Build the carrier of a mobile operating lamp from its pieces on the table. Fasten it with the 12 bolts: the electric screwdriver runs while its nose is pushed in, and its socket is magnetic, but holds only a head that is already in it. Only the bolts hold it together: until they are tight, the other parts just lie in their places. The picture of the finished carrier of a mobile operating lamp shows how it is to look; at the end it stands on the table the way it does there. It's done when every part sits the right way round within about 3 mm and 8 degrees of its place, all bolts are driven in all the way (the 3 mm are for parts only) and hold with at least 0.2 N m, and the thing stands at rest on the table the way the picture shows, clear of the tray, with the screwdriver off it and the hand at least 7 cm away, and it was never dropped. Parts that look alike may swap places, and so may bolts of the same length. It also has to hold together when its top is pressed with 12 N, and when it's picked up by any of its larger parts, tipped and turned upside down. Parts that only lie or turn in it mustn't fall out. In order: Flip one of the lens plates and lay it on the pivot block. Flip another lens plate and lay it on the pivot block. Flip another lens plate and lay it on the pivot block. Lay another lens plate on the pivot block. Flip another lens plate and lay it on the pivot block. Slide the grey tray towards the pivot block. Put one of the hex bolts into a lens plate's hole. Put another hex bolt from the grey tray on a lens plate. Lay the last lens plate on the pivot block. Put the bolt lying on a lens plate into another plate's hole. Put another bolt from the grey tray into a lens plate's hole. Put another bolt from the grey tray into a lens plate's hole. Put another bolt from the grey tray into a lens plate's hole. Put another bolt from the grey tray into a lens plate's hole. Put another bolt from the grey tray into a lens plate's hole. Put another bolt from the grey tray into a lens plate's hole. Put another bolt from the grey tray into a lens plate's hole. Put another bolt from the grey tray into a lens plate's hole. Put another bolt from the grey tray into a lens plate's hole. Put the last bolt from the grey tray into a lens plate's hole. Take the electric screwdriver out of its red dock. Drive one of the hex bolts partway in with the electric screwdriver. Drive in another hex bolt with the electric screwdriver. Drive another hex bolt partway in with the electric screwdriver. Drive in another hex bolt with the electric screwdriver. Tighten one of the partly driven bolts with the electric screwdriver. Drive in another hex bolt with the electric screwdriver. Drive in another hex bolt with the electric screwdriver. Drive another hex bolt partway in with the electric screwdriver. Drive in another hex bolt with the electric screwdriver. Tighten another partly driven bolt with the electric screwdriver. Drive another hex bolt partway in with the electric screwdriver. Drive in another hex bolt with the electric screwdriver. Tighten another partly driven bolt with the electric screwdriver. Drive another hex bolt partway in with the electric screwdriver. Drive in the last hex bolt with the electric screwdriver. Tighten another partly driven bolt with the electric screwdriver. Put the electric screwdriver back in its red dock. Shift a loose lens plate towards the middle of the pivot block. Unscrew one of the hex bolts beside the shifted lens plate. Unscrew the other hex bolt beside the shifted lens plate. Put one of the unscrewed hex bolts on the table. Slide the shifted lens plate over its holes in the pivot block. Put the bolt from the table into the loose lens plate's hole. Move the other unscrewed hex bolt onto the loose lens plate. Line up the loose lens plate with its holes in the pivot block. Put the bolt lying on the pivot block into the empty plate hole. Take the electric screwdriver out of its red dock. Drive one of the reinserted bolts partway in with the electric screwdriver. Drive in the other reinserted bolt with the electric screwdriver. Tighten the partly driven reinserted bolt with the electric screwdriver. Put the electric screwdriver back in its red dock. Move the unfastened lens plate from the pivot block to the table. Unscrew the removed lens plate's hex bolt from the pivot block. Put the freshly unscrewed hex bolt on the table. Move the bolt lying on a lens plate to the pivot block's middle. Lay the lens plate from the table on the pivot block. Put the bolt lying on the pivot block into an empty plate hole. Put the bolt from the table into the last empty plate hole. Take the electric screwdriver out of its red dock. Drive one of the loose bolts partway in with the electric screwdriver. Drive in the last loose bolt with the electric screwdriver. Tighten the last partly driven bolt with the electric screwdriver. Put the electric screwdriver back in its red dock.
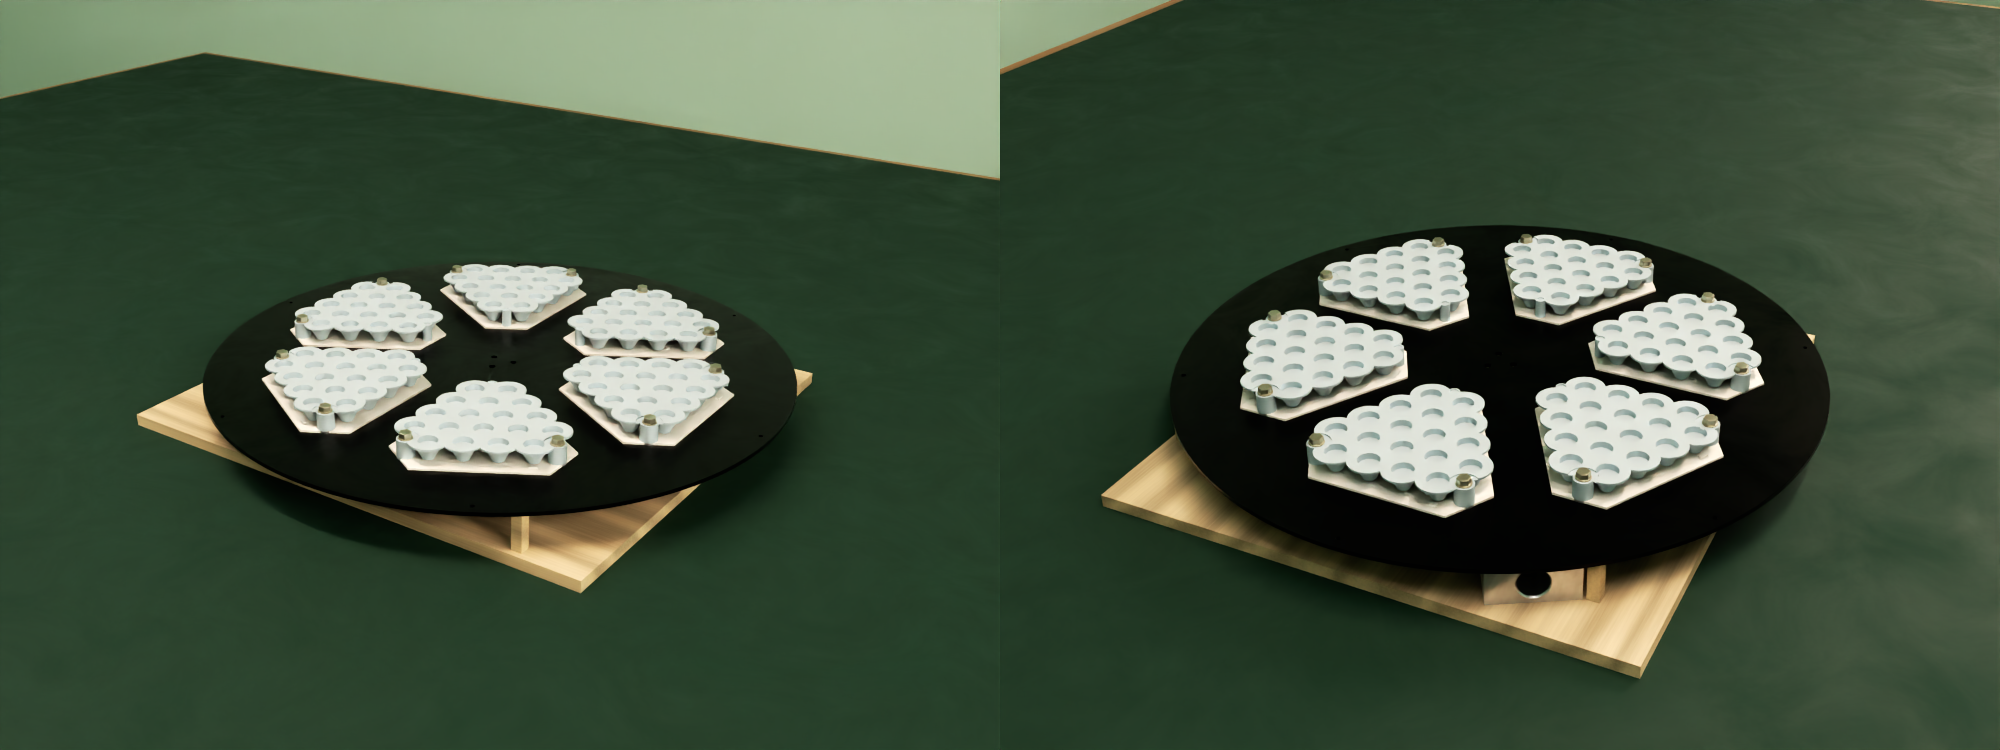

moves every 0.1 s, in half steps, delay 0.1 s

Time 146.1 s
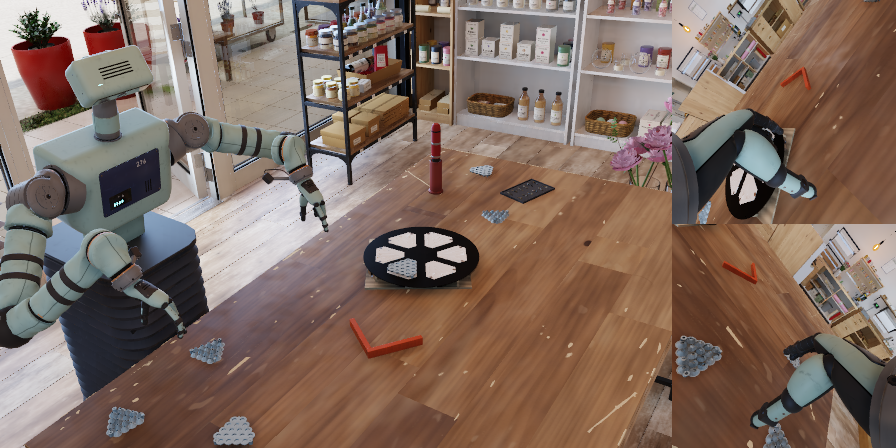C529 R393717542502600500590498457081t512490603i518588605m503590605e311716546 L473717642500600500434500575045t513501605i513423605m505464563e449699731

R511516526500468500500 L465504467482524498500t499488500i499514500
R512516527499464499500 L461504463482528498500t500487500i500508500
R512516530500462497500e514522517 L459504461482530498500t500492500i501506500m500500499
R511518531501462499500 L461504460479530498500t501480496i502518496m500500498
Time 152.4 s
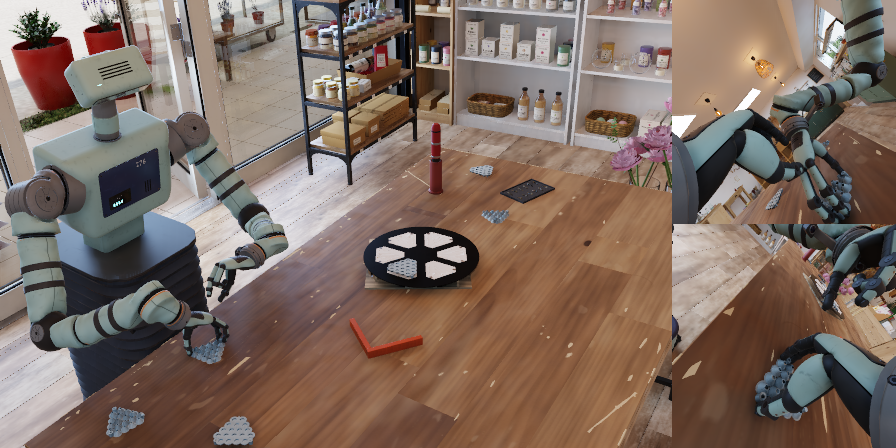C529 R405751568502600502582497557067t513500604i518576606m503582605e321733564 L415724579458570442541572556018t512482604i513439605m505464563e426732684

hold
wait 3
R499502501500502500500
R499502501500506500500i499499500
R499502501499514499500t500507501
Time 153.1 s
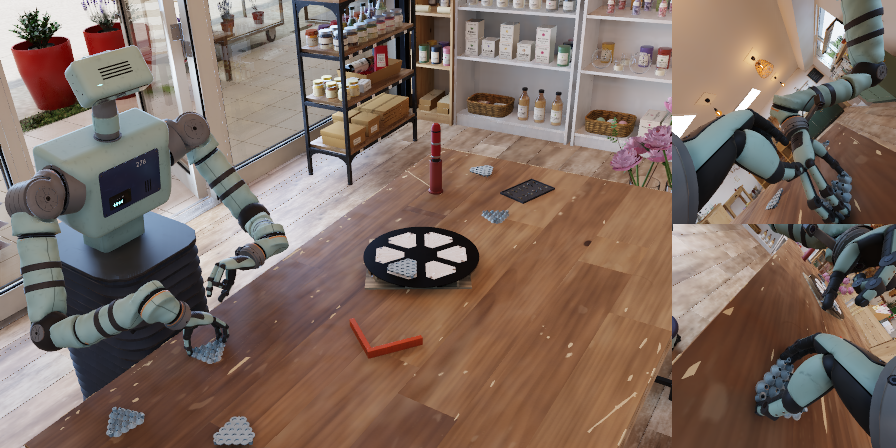C529 R404751568502600502583497556066t512500604i518575606m503582605e321733564 L415724579458570442541572556018t512482604i513439605m505464563e426732684

R499502501499524499500
R499502501500530500500t502507501
R499502501500534500500t504506501
R497502503501536499500t505506501
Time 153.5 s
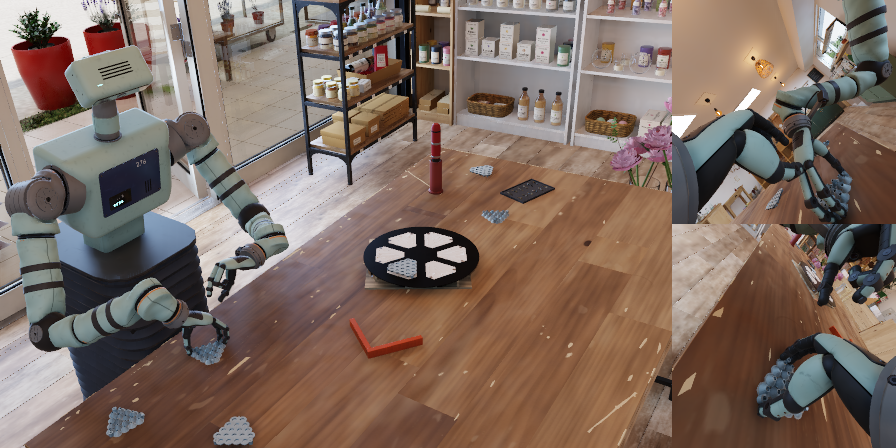C529 R405751568502600501592498540065t510501604i518575605m503582605e318735567 L415724579458570442541572556018t512482604i513439605m505464563e426732684

R497502503501536499500e493518530
R499502501500534500500
R500502503500534500500t505507501
R500502503499536499500
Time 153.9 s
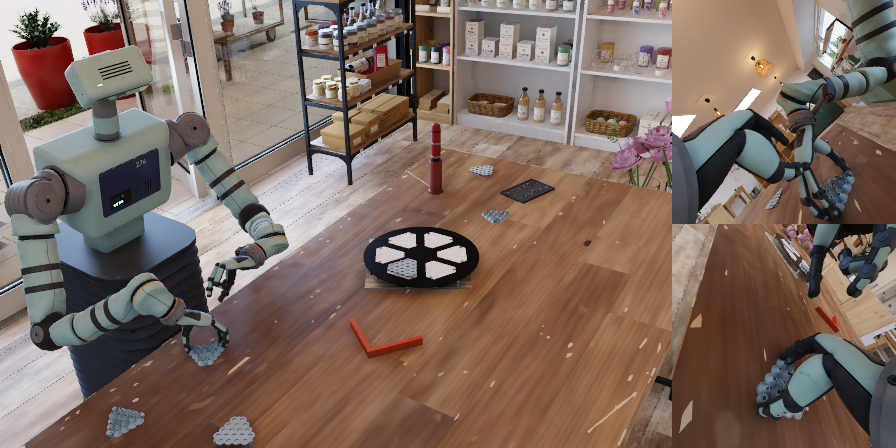C529 R405751568502600501599498515065t511501604i518575605m503582605e317738572 L415724579458570442541572556018t512482604i513439605m505464563e426732684

R499502501499536499500
R499502501500536500500e502516537
R499502504501536499500
R499502504499536499500
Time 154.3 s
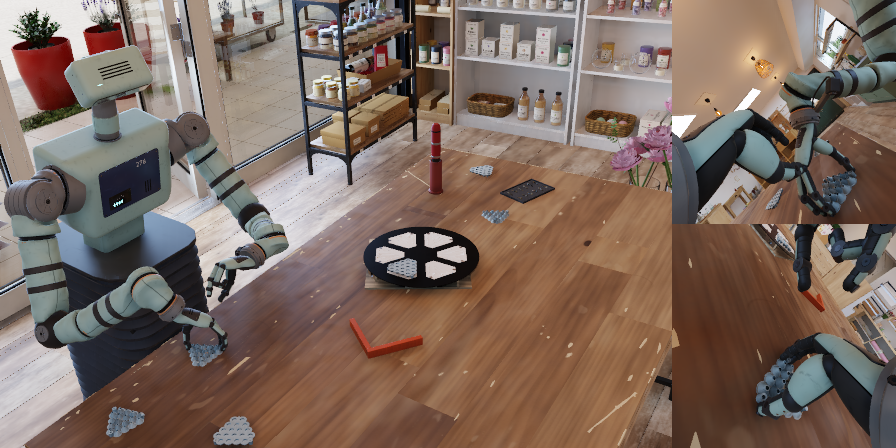C529 R405751568502600500599498488065t512501604i518575605m503582605e318741579 L415724579458570442541572556018t512482604i513439605m505464563e426732684

R499502504499536499500
R500502503499534499500
R501502504499532499500
R500502506499528499500e506504511
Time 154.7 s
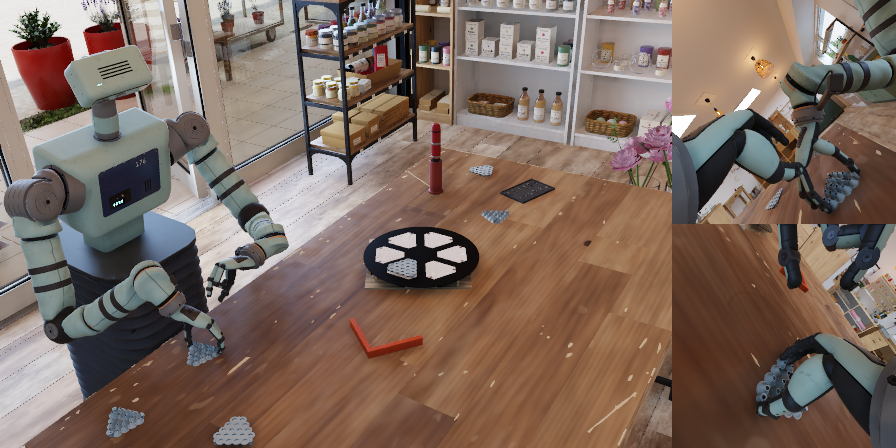C529 R405751568503600499593497463065t511501604i518575606m503582605e320743586 L415724579458570442541572556018t512482604i513439605m505464563e425732684

R500502506499522499500e500500494
R500502503501514499500
hold
R500502503499502499500
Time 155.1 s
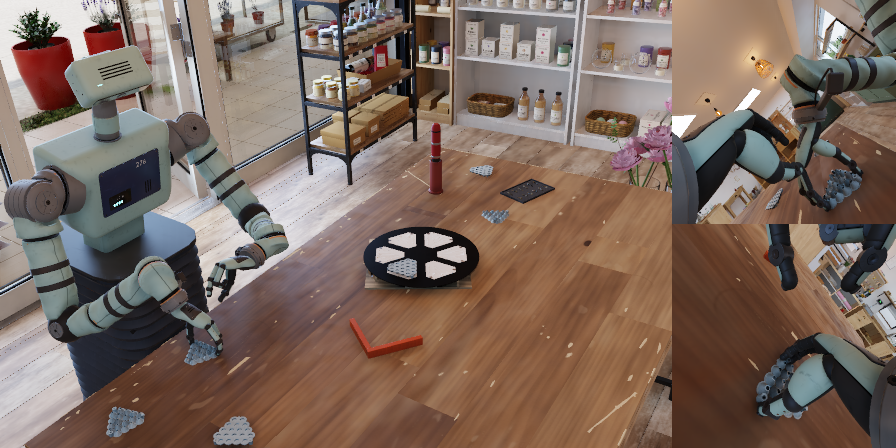C529 R406751568502600500587498451065t512501604i518575606m503582605e321743586 L415724579458570442541572556018t512482604i513439605m505464563e426732684

hold
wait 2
Rt504506500
Rt504505500i499500500
Rm501497501
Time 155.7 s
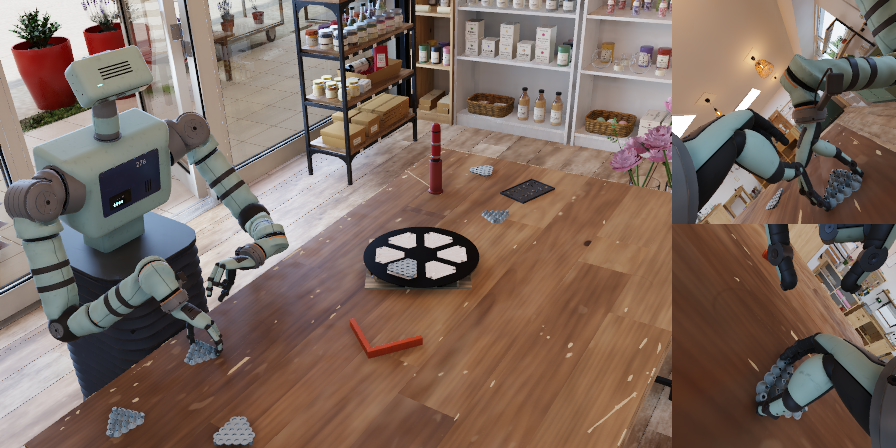C529 R406751568503600499587497451065t512501604i518575605m503582605e321743586 L415724579458570442541572556018t512482604i513439605m505464563e426732684

R500500503t503505501i499501500
hold
R499498501t501504501
R499496501
R497492500
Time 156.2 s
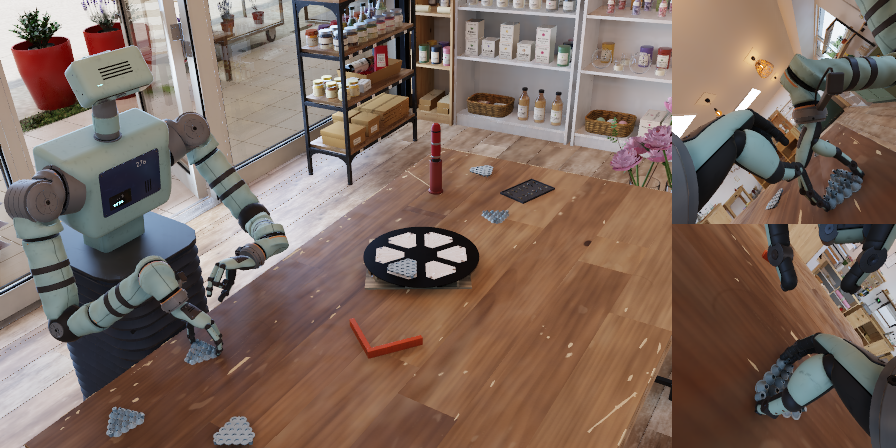C529 R406751568503600499587497451065t514501605i518575606m503582605e321744586 L415724579458570442541572556018t512482604i513439605m505464563e426732684

R497488500
R499486501501500499500t499503500
R499486501504500496500
R497486500510500493500
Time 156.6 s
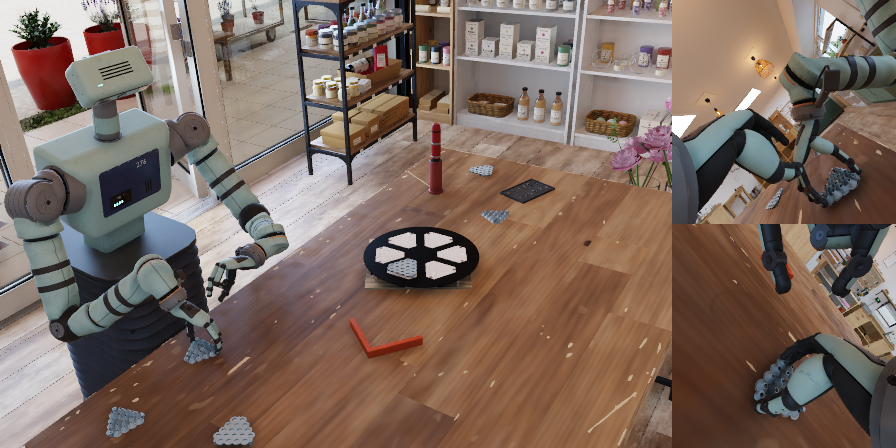C529 R406749568504600500587497451065t514502605i518575606m503582606e321744586 L415724579458570442541572556018t512482604i513439605m505464563e426732684

R497486500514500489500
R497486500516500487500 L496500499
R497486500517500486500 L494504497
R497486500519500487500 L493506496
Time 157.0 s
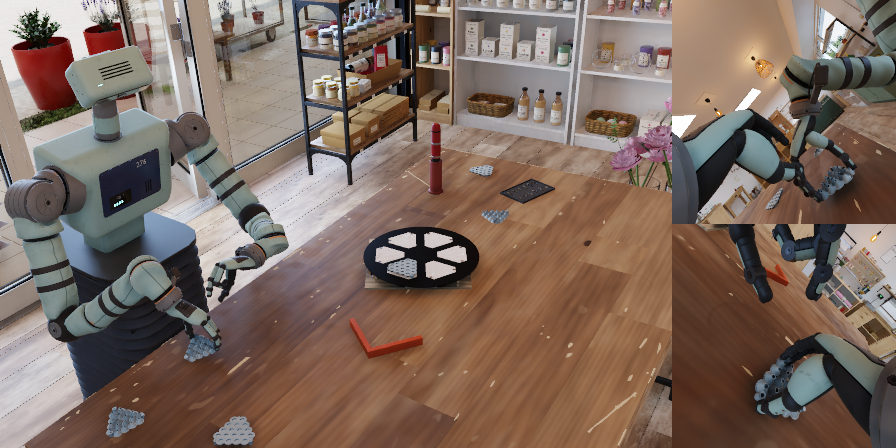C529 R405746568512599511587495450065t513502605i518575606m503582606e319744586 L415725578458570442541572556018t512482604i513439605m505464563e425732683

R497486500519500487500 L493506496
R499486499519500485500 L494506494
R497486497519500485500t499503500 L494506494
R497486497519500487500 L493506496
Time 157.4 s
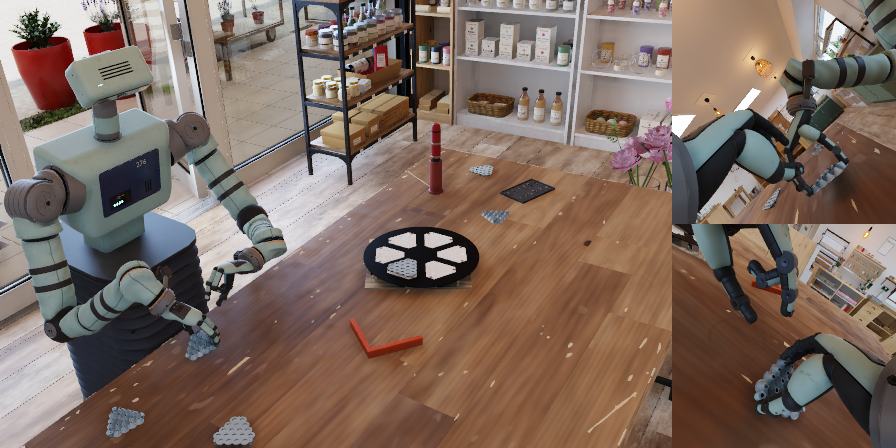C529 R405744568522594525586493450065t513502605i518575606m503582606e317744586 L414727577458570442541572556018t512482604i513439605m505464563e424733682

R499486499519500487500 L493506496
R499488499517500486500 L494506494
R497488500517500486500 L496506496
R497488500519500487500 L497502497
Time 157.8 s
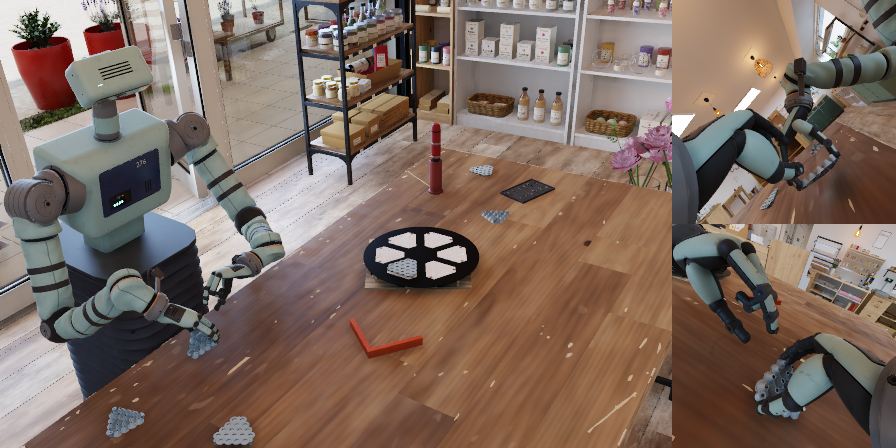C529 R405741568531587538585492449064t513502604i518575606m503582606e315744586 L412729575458570442541572556018t512482604i513439605m505464563e423733681

R497486500520500486500 L497500500e508494500
R499486499517500486500
R499488499516500487500
R497490500513500490500
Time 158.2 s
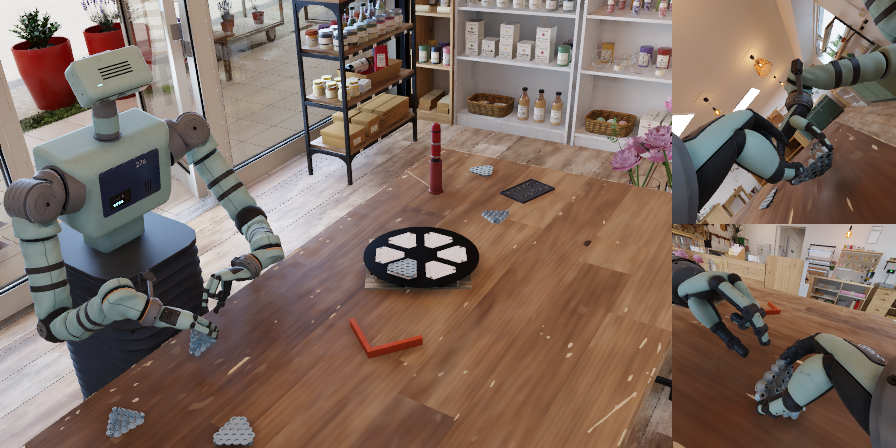C529 R405738567540577550585491447064t513502604i518575606m503582606e313744587 L412729575458570442541572556018t512482604i513439605m505464563e424733681

R497494500510500493500
R500496500
hold
hold
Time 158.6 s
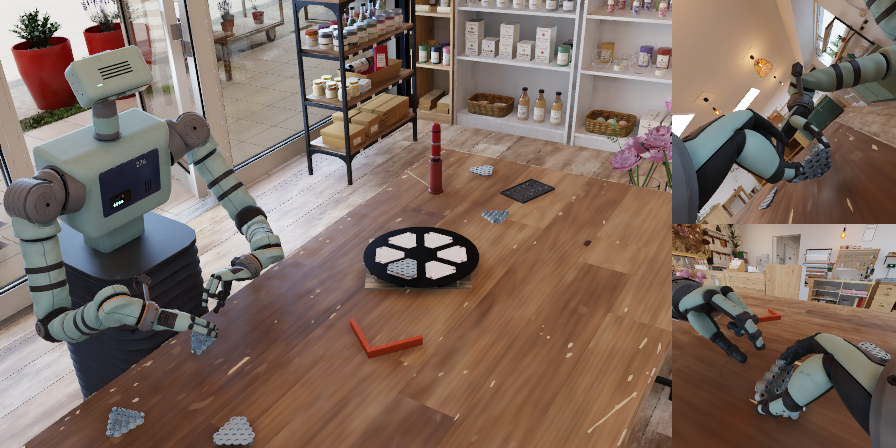C529 R405737567543572555584490447064t513502604i518575606m503582606e313744587 L412729575458570442541572556018t512482604i513439605m505464563e424733681

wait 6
Rm501497500
hold
L499500499501500499500
L499504493
L497508486504502499500
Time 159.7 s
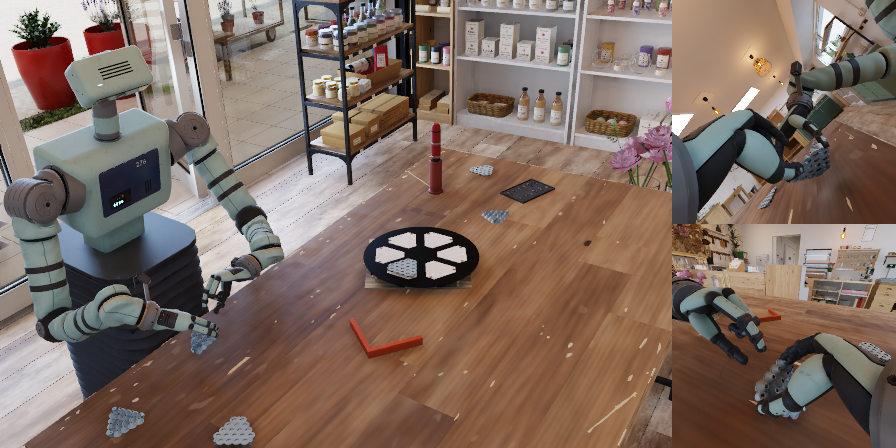C529 R405737567543572554584490447064t513502604i518575606m503582606e313744587 L412730574459570442541571557018t512482604i513439605m505464563e424732681

L497510480507504499500e519478476
L496514479506504497500e521478479
L492516483e510486485
L487516487
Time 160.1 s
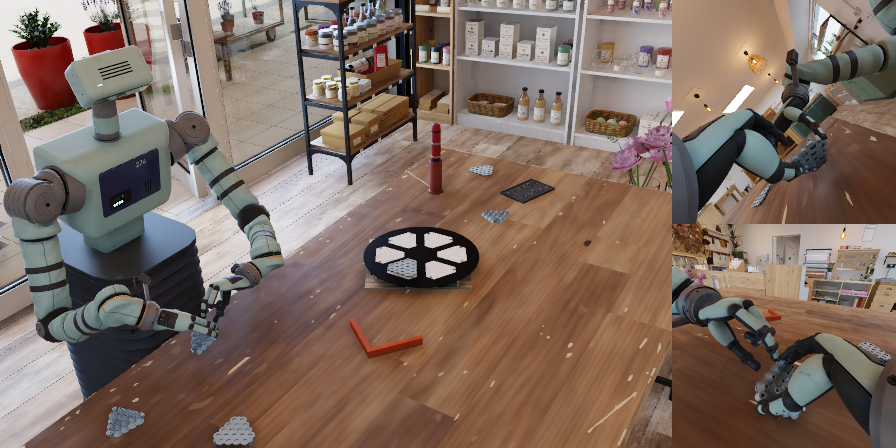C529 R405737567543572554584490447064t513502604i518575606m503582606e313745587 L411734569458573446544568558018t512482604i513439605m505464563e427729676

R497496503 L486514489500500500500e499496487
L487510490
L493506493
L497502497
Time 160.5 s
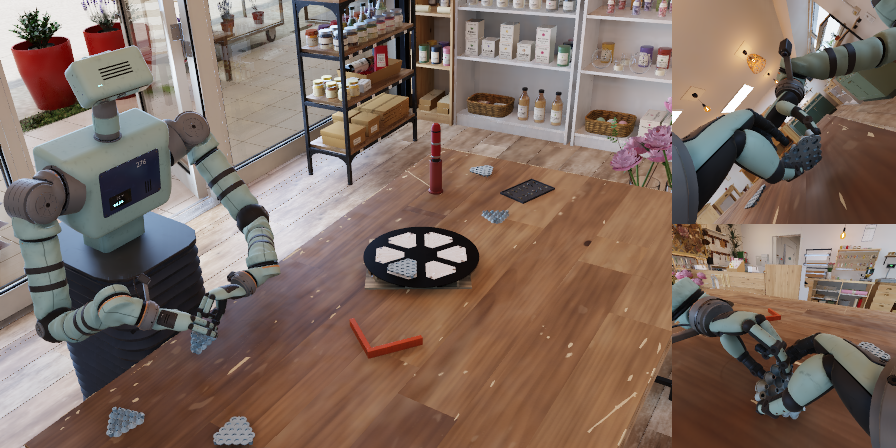C529 R405737567543572554584490447064t513502604i518575606m503582606e313745587 L409737567458573446544568558018t512482604i513439605m505464563e426728674

L499500501
hold
hold
Lt500494500i500505500
hold
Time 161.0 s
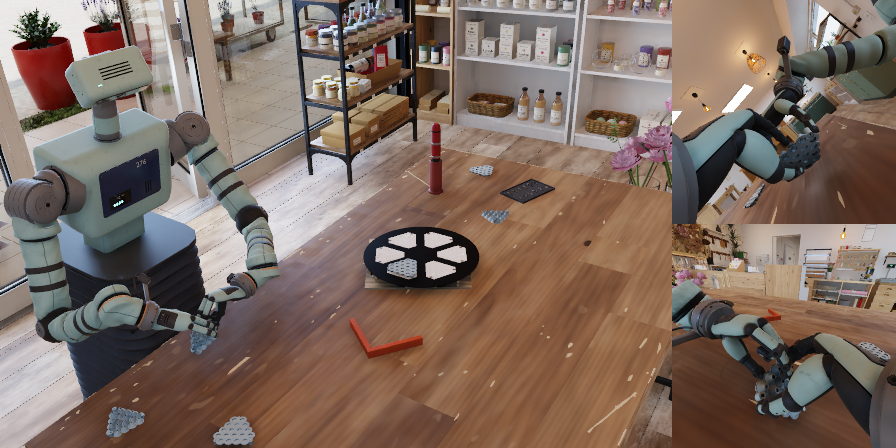C529 R405737567543572554584490447064t513502604i518575606m503582606e313745587 L409738566458573446544568558017t512481604i513440605m505464563e426728674

Li500505500
Lt500496500i500505500
Lt500496500i500505500
Li500505500
